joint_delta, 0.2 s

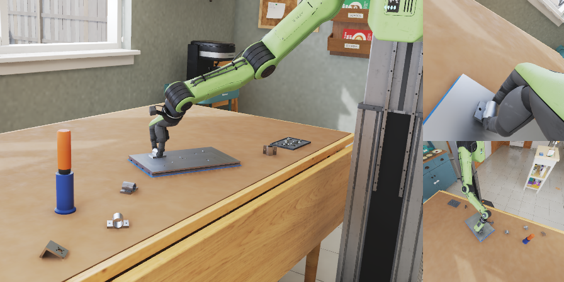R joints 13 39 53 -80 103, 356 -610 32, -2 -3 -100, -46 -89 4, 6, tips 15 31 124, 16 59 126, 6 45 62, -10 43 56. Torso joints 794. Base. Camera 1541 330 466, -82 -52 -25, -54 84 5

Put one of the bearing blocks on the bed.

R502499494505499494t500513497i502486495m500500500r500499501 B500500500
